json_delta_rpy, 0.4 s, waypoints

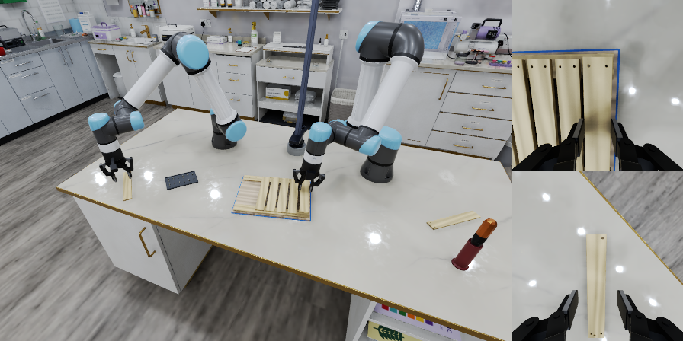R 593 -658 76, 0 0 -100, 70 -71 0, 54. L 345 136 56, 2 -11 -99, -23 97 -11, 36. Camera 1223 292 805, -73 -32 -60, -39 92 -3

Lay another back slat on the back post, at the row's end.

{"right": {"position": {"x": 0.0, "y": 0.6, "z": -0.1}, "rotation": {"roll": 0.0, "pitch": -0.1, "yaw": 0.2}}, "left": {"position": {"x": 0.0, "y": 0.0, "z": -2.0}, "rotation": {"roll": 0.2, "pitch": 0.0, "yaw": 0.0}, "grip": 0.38}}
